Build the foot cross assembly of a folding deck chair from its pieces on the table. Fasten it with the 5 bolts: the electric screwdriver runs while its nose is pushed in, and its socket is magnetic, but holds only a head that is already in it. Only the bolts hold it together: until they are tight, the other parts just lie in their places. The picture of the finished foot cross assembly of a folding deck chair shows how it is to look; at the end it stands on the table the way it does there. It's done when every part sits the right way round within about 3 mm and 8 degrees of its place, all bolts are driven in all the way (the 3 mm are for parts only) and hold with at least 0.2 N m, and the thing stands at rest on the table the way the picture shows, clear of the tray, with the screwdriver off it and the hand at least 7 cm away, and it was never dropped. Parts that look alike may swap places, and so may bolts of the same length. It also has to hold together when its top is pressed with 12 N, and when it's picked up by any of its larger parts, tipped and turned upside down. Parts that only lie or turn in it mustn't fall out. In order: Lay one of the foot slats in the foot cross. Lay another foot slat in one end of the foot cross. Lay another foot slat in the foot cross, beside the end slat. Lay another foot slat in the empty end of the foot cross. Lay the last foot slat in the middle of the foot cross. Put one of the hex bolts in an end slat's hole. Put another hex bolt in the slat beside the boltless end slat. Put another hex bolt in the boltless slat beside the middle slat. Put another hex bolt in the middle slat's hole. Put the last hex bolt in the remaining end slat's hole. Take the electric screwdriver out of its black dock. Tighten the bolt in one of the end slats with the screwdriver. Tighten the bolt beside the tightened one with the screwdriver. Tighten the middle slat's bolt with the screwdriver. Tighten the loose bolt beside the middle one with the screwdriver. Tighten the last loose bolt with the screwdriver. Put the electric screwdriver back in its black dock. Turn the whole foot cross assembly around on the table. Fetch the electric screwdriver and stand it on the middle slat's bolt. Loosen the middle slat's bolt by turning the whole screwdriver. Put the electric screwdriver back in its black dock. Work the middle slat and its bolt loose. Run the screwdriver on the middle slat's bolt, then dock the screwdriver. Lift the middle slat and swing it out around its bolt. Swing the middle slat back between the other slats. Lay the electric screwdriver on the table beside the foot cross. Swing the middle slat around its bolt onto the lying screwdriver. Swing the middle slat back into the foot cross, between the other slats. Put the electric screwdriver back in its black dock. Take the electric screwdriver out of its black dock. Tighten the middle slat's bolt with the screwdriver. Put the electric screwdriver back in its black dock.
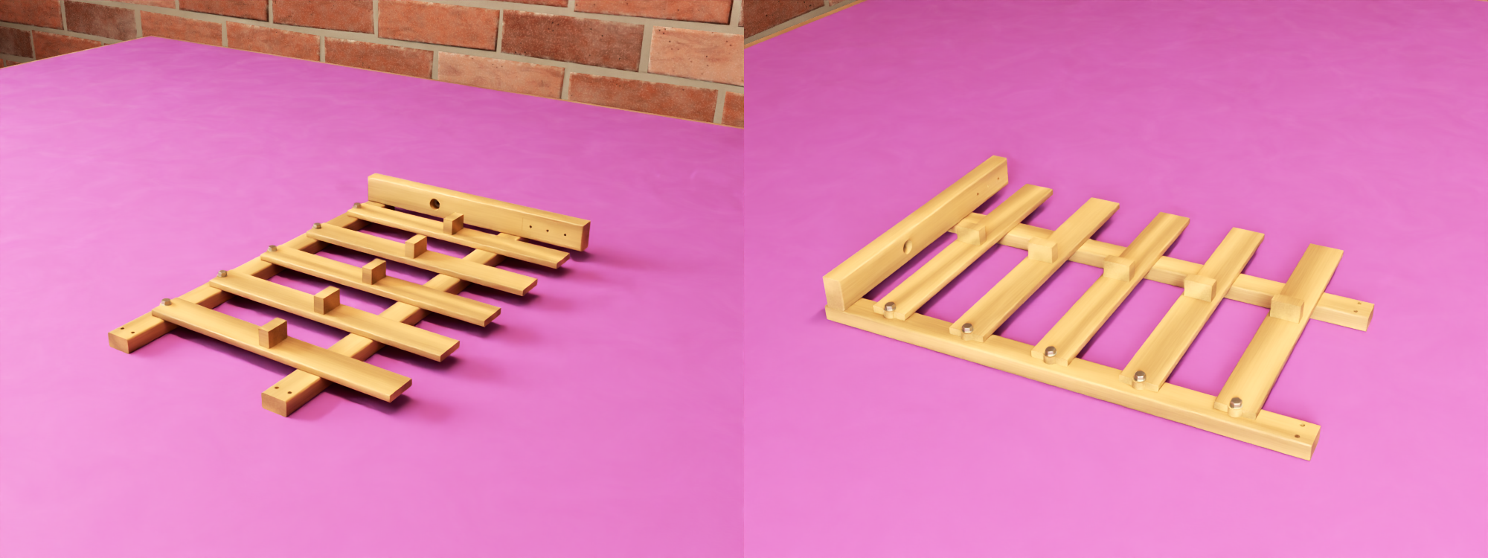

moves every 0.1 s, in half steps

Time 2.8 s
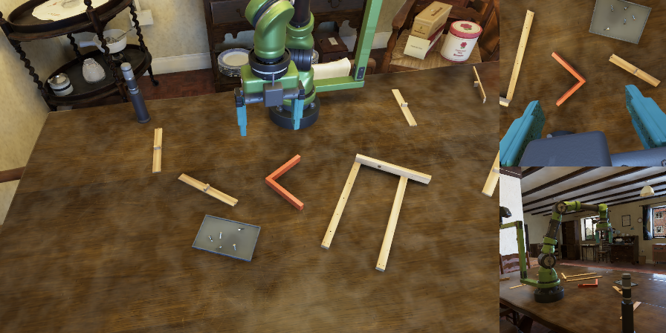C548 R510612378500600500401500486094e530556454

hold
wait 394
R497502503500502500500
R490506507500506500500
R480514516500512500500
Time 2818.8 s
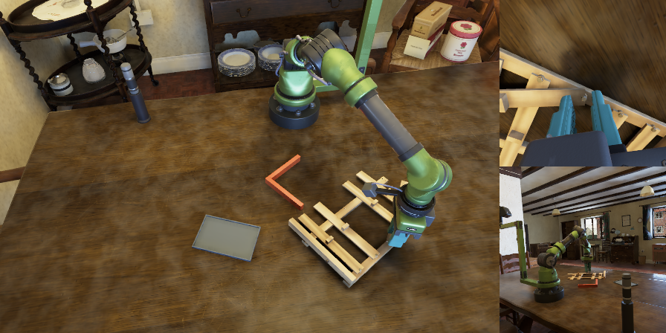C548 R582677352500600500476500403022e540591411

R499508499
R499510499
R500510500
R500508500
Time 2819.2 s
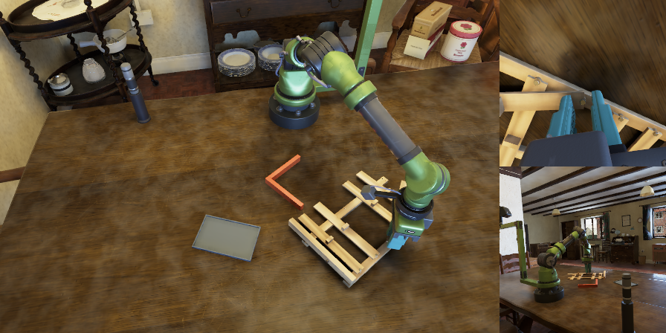C548 R582679352500600500476500403022e540592410

R500506500
R500504500
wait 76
R500500500500500500478
hold
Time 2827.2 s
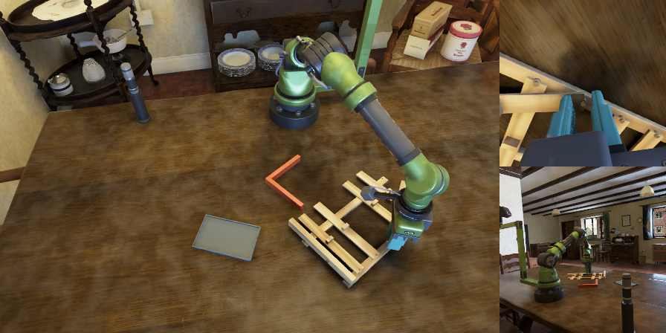C548 R582679352500600500476500403022e540592410

hold
hold
hold
hold
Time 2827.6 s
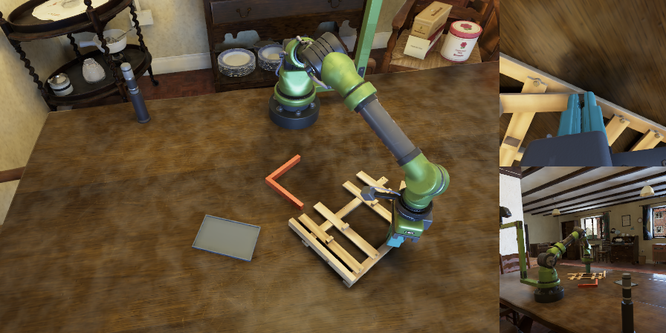C548 R582679352500600500476500403006e540592410

hold
hold
hold
hold
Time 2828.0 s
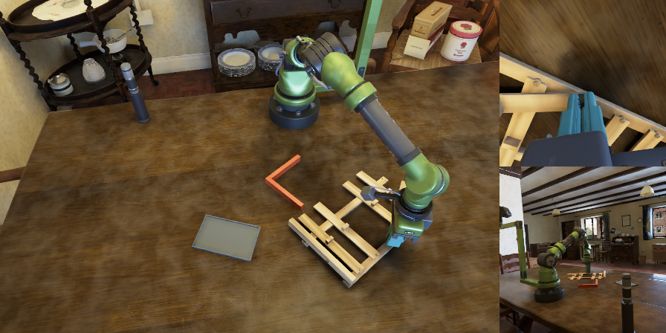C548 R582679352500600500476500403006e540592410

hold
hold
hold
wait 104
R500500500499500499500
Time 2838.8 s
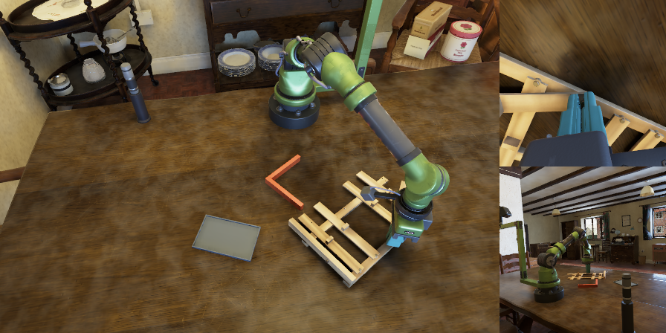C548 R582679352500600500476500403006e540592410

R500500500496500496500
R500500500493500496500
R501500501493500496500
R500500503493500493500
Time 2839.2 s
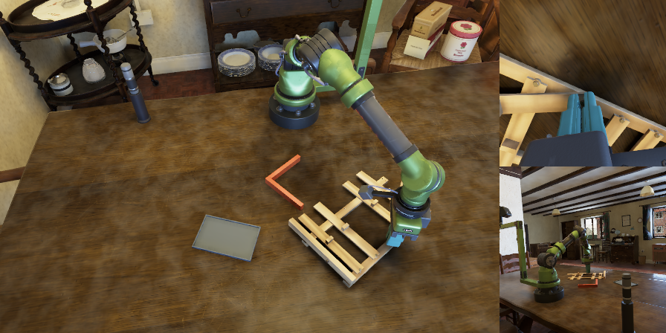C548 R582679352502600496476497403006e538590411

R500500503493500493500
R499500501493500493500
R499500499492500494500
R499500499492500494500
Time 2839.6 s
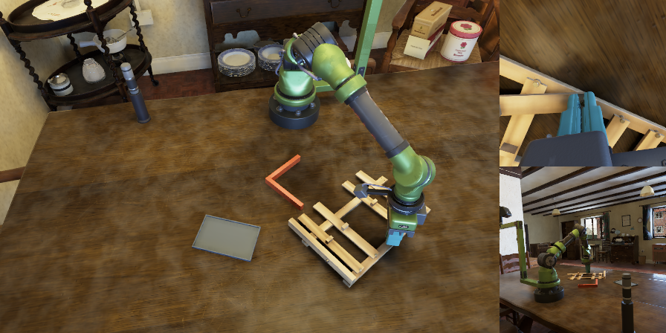C548 R582679352507599491476493403006e535588413

hold
R500500500497500497500
R500500500
hold
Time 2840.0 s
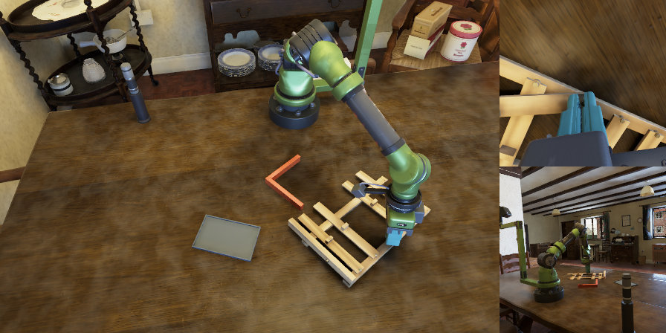C548 R582679352509599488476491403006e534587413

hold
hold
hold
hold
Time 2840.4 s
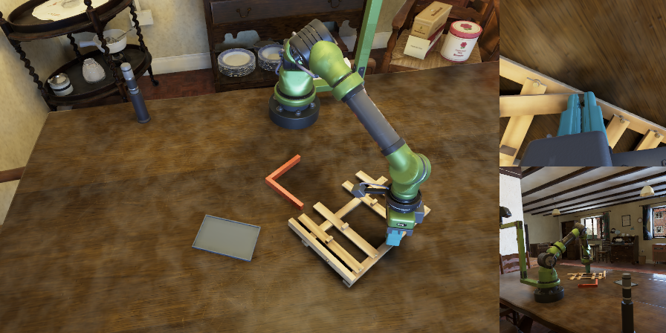C548 R582679352509599488476491403006e534587413

hold
hold
hold
hold
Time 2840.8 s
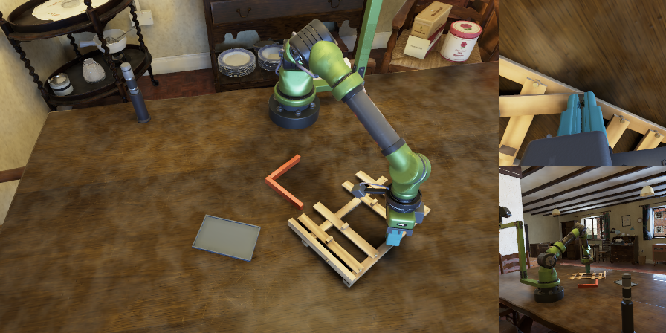C548 R582679352509599488476491403006e534587413

hold
hold
hold
hold
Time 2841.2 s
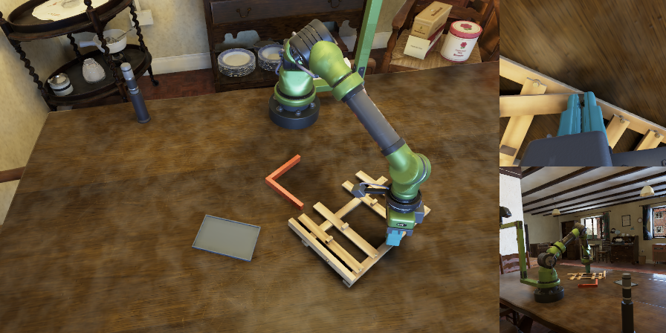C548 R582679352509599488476491403006e534587413

hold
hold
hold
hold
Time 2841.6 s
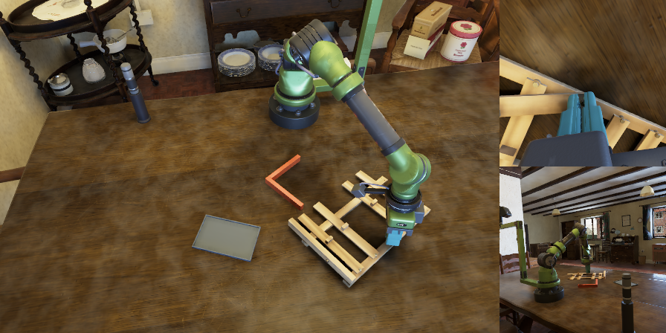C548 R582679352509599488476491403006e534587413

hold
hold
hold
hold
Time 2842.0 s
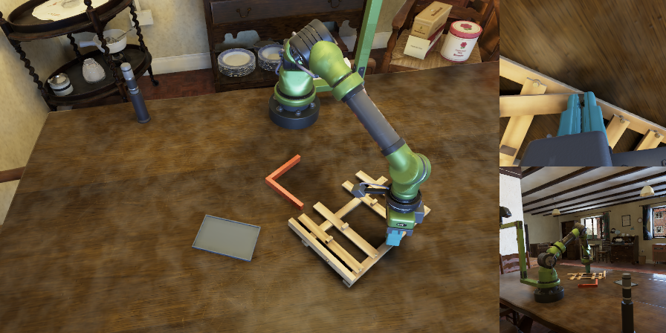C548 R582679352509599488476491403006e534587413

hold
hold
hold
hold
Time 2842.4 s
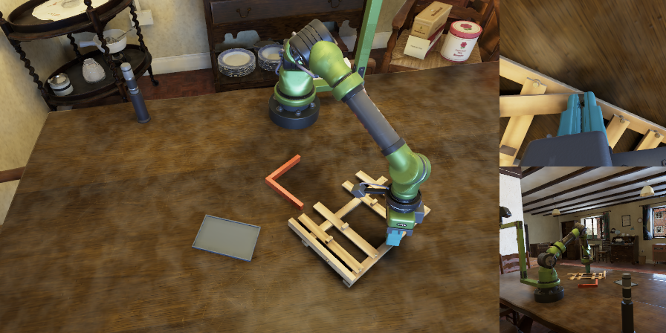C548 R582679352509599488476491403006e534587413

hold
hold
hold
hold
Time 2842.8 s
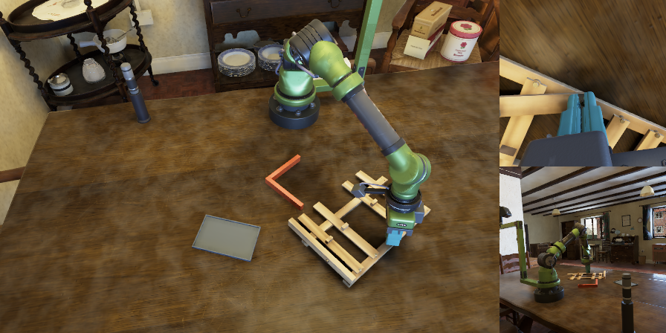C548 R582679352509599488476491403006e534587413

hold
hold
hold
hold
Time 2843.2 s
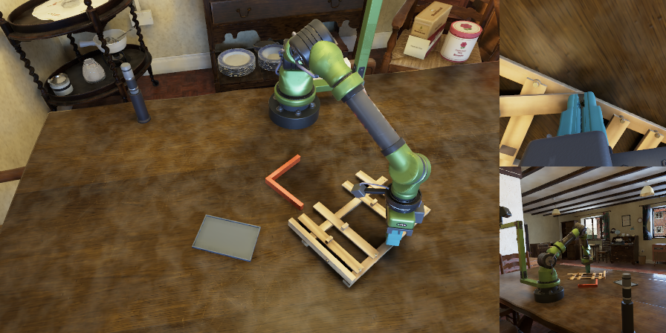C548 R582679352509599488476491403006e534587413

hold
hold
hold
hold
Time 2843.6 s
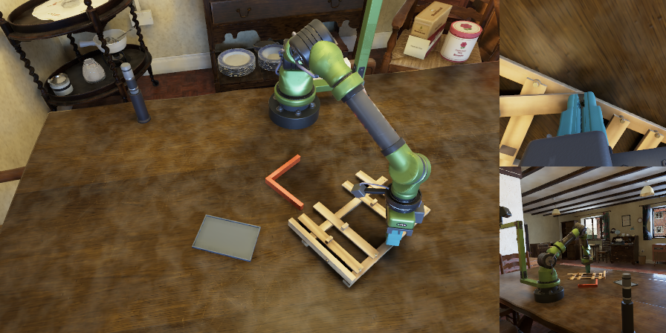C548 R582679352509599488476491403006e534587413

hold
hold
hold
hold
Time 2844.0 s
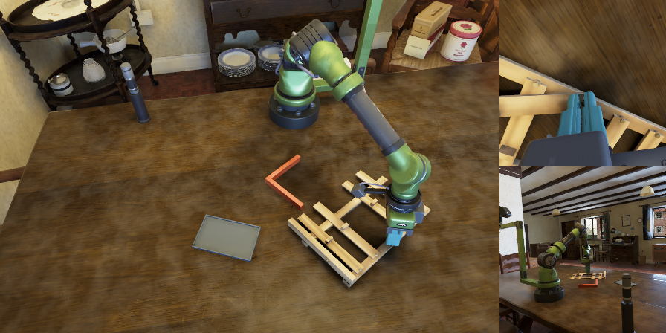C548 R582679352509599488476491403006e534587413

hold
hold
hold
hold
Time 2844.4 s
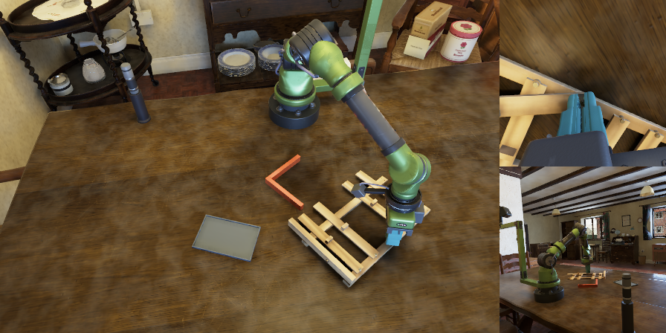C548 R582679352509599488476491403006e534587413

hold
hold
hold
hold
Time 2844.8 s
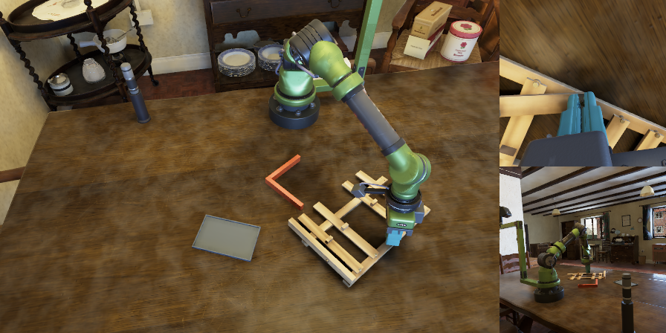C548 R582679352509599488476491403006e534587413

hold
hold
hold
hold
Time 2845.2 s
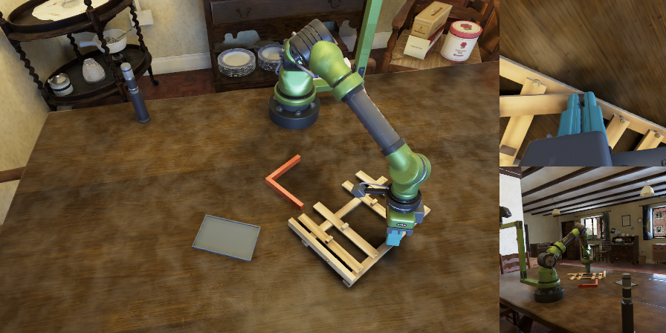C548 R582679352509599488476491403006e534587413

hold
hold
hold
hold
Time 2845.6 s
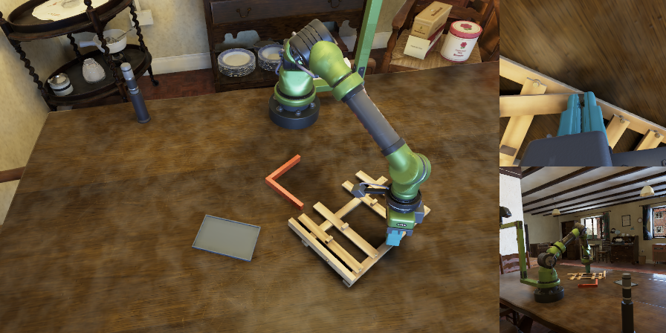C548 R582679352509599488476491403006e534587413

hold
hold
hold
hold
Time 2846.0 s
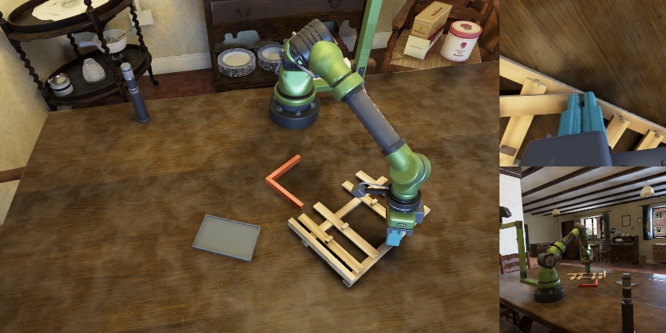C548 R582679352509599488476491403006e534587413

hold
hold
hold
hold
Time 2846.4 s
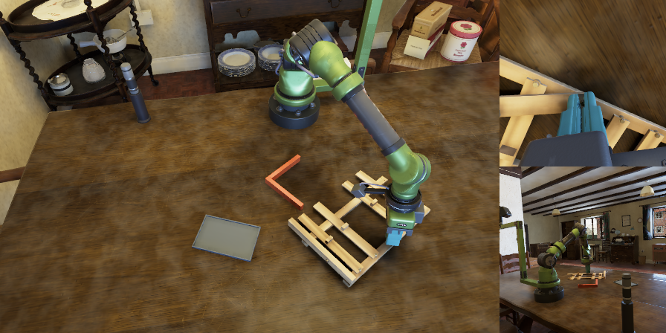C548 R582679352509599488476491403006e534587413

hold
hold
hold
hold
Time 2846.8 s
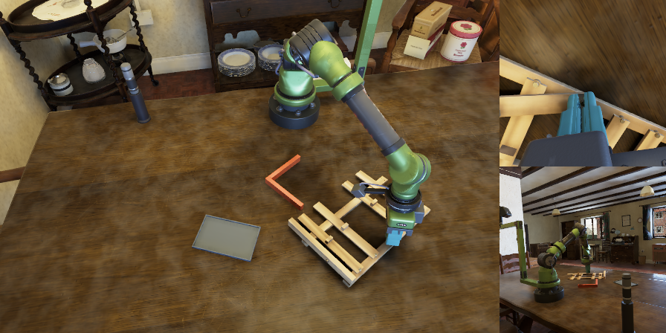C548 R582679352509599488476491403006e534587413

hold
hold
hold
hold
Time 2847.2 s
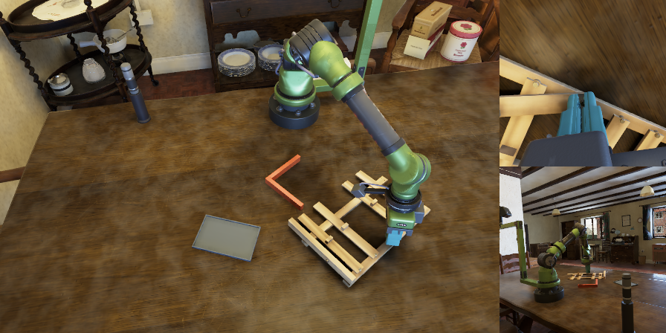C548 R582679352509599488476491403006e534587413

hold
hold
hold
hold
